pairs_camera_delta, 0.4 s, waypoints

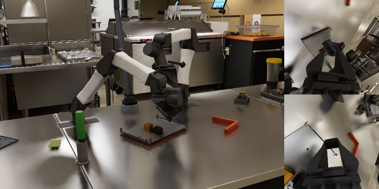R 130 61 1464, 46 40 79, 72 -69 -7, 34. L 161 -51 1508, 22 91 -35, 33 -41 -85, 29. Camera 1307, -2 -96 -26

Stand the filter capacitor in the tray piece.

R: position x=+0 y=+0 z=+0 rotation rx=+0.0 ry=+0.0 rz=+0.1 grip=-10 | L: position x=-33 y=+40 z=-5 rotation rx=-1.0 ry=+22.4 rz=-17.5 grip=+3
